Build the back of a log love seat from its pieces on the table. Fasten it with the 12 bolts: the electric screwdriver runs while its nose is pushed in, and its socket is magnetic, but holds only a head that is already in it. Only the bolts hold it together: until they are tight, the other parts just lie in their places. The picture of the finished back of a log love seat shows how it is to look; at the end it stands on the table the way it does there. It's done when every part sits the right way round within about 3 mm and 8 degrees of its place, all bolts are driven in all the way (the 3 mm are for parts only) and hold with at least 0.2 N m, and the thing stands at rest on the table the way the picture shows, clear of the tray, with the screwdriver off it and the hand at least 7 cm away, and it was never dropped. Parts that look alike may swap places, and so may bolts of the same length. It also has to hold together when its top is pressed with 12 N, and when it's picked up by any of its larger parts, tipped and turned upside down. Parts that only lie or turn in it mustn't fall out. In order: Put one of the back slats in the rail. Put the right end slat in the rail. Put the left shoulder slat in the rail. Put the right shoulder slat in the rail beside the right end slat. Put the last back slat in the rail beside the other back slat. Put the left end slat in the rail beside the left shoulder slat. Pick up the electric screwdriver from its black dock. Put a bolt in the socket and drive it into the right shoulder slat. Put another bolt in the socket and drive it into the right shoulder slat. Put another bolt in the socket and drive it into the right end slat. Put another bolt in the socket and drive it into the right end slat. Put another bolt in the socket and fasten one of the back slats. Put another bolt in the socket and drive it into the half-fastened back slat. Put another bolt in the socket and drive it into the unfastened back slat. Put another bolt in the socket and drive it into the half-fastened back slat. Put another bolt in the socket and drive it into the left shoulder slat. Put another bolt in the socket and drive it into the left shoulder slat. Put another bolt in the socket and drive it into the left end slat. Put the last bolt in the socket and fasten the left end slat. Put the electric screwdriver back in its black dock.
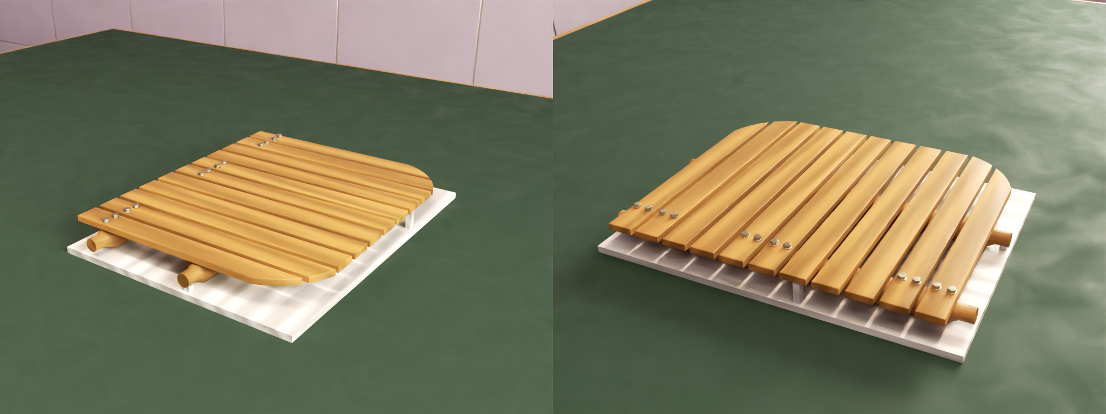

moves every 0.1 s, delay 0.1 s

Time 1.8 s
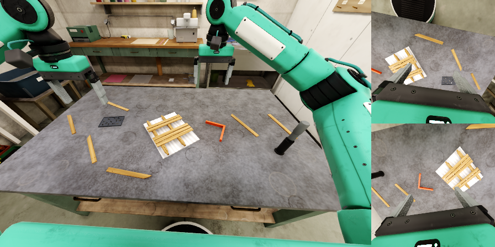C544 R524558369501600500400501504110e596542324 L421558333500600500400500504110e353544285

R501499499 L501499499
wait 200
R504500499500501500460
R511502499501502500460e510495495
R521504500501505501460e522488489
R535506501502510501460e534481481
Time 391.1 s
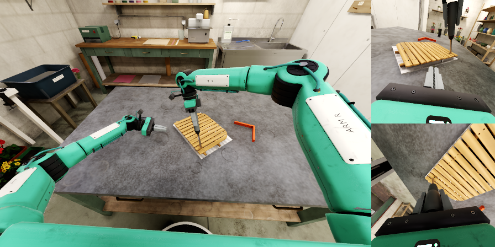C544 R513610363523591466514531594034e574539328 L471636378598519496496500400002e376607298

R497472501500496503500
R489465504500488506500
R482467507500479510500
R475474509500471513500
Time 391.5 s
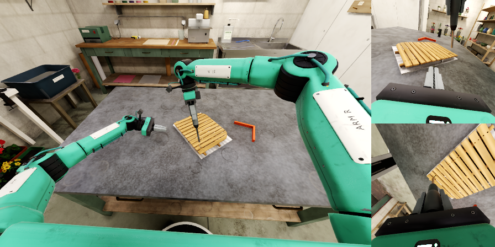C544 R509598365521593469501531595034e573534327 L471636378598519496496500400002e376607298

R471484510501467515500
R470489511502465515500
R471492511503463514500
R472493512504462512500e481503501
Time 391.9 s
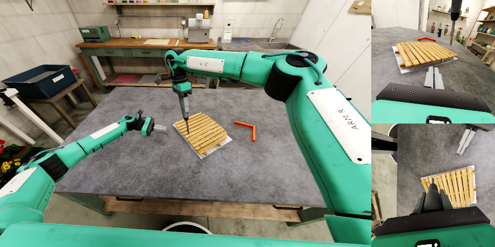C544 R497592370514597479451525583034e567534327 L471636378598519496496500400002e376607298

R471494512504462511500
R470493512505462510500
R469495511505463509500
R469495511506466508500
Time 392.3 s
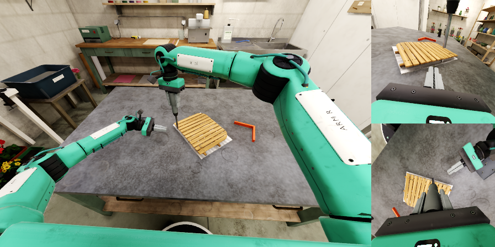C544 R484590375507599492411510544034e560535328 L471636378598519496496500400002e376607298

R471497511505471506500
R473500510505477504500
R481505506503485503500
R492508503
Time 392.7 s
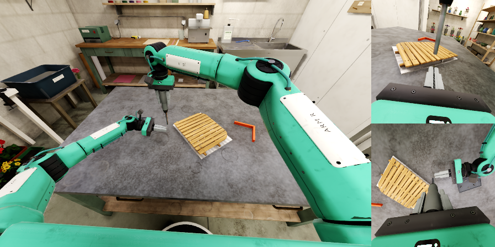C544 R472590380501600500400501507034e550538327 L471636378598519496496500400002e376607298

R500507500
R502503499
hold
hold
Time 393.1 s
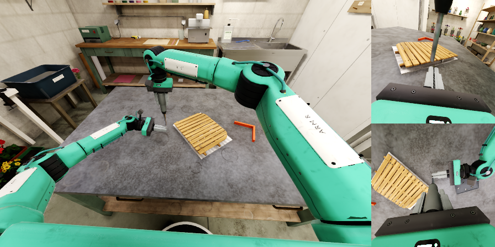C544 R470593380500600500400500504034e548540328 L471636378598519496496500400002e376607298

hold
hold
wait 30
L501497500
L501495501
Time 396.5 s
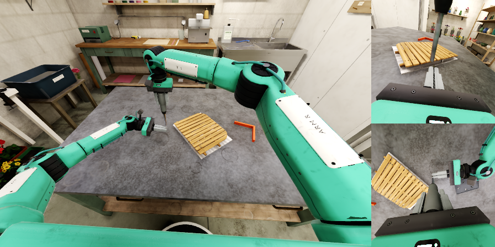C544 R470593380500600500400500504034e548540328 L471636378598519496496500400002e376607298

L501493502
L501492504
L501493503
L501493501
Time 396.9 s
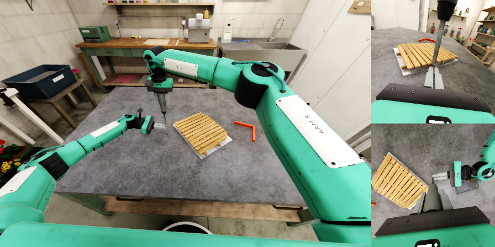C544 R470593380500600500400500504034e548540328 L471634380598519496496499400002e377606299

L500494499
L500495499
hold
L501497500
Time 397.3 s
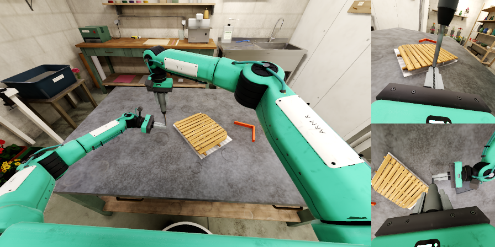C544 R470593380500600500400500504034e548540328 L471633380598519496496500400002e376605300

R501499498501510500500
R501500497501529500500 L500498499
R501500496500544500500 L500498497
R501500497500551500500 L501497497
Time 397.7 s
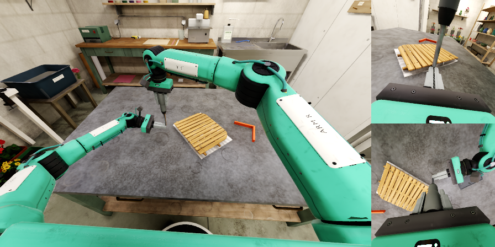C544 R470593380500600501405500531034e549539327 L471633380598520496496500400002e376605300

R501499499500554500500e494495498 L502497498
R501499500500555500500 L502498500
R501498499501555500500 L501498501
R500498499501555500500 L500498500
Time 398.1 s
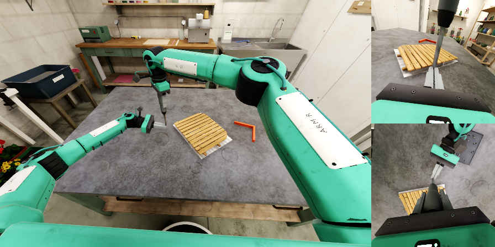C544 R470593380501600500455500589034e548537327 L471632380598519496496499400002e376605299

R501498499500555500500 L499498499
R501499499500555500500 L500498498
R501499499501534500500
R501498499501495500500
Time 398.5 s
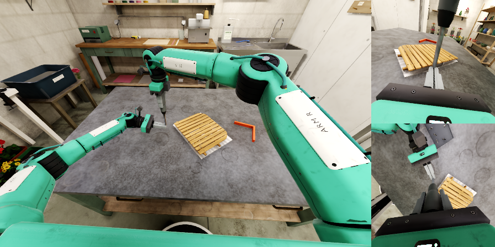C544 R470593380500600499530501595034e547535326 L471632380598519496496500400002e376605300

R501498499501477500500
R502499499501484500500
hold
hold
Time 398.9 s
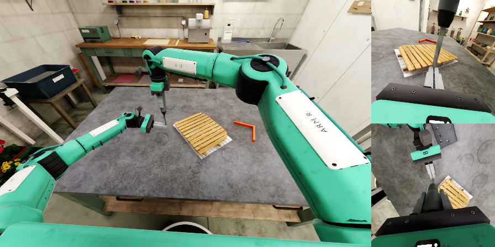C544 R470593380500600500511500599034e547536326 L471632380598519496496500400002e376605300

hold
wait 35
L501499498500500500514
L501499498500500500508
hold
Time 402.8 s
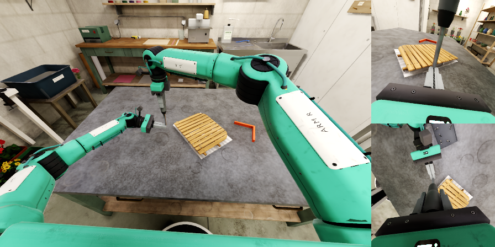C544 R470593380500600500511500599034e547536326 L471632380598519496496499400005e376605299

hold
R501497498 L500499499
R505493497 L493500500
R510488496 L485501501501500501500
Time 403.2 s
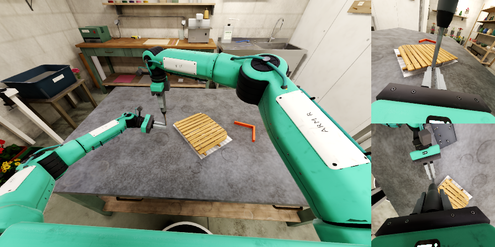C544 R470593380500600500511499599034e547536326 L470632380598519496496499400009e376605299

R522487489 L474504504507501506500e493489501
R534491480e540487500 L467506508515503513500
R543498474 L465506512521506519500
R546503471 L467506512524508523500
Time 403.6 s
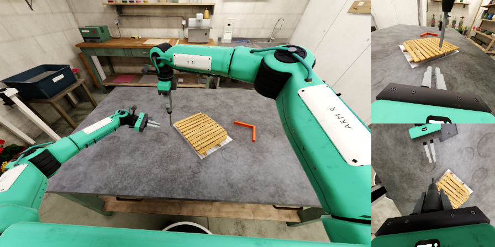C544 R481590375500600501511499599034e559531326 L459635383595532497493513401009e373600299

R547507470499500500500 L467506513525511525500
R546507469 L468506513524513526500
R545507470e548497489 L469506514522515527500
R544507470 L469505514521517527500
